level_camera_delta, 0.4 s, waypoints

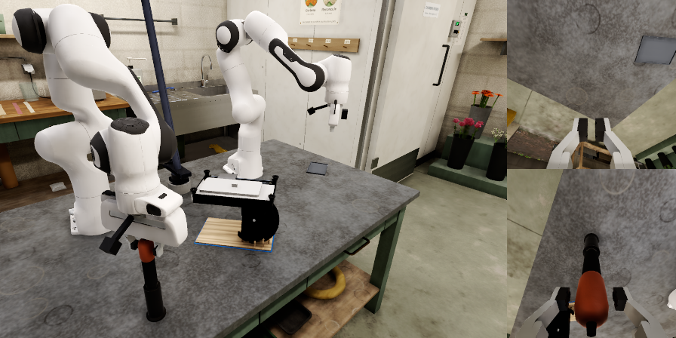R -235 439 548, -1 100 -3, -94 0 33, 50. L 335 349 1219, 0 100 0, 25 0 97, 8. Camera 649, 1 41 91, 100 -2 0

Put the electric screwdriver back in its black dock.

R499464499501500500500 L500500500500500501501
